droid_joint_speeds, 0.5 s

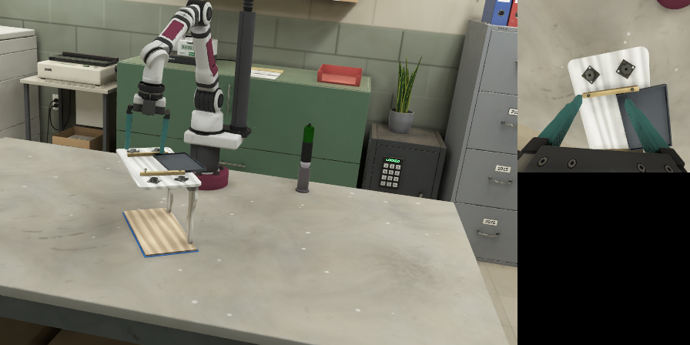R joints 7 18 100 -24 71 -44, 387 -65 220, 2 -8 -100, -33 94 -8, 80. Camera 1778 473 669, -94 -15 -32, -19 98 9

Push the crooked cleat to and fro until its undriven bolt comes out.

[0.00, -0.01, -0.01, -0.01, 0.01, -1.76, 0.57]
